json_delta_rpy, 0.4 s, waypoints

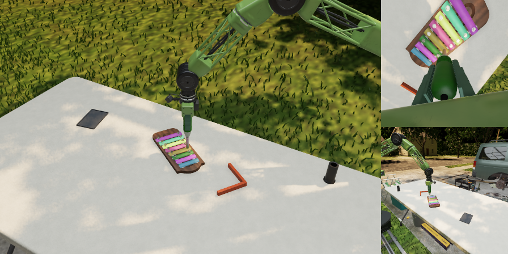R 1004 135 137, -1 0 -100, 13 -99 0, 35. Base. Camera 812 1473 1123, 11 -80 -59, -99 -14 1

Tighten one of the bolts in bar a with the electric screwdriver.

{"arm": {"position": {"x": 0.1, "y": 0.0, "z": 5.1}, "rotation": {"roll": -0.1, "pitch": 0.0, "yaw": 0.0}, "grip": 0.20}}
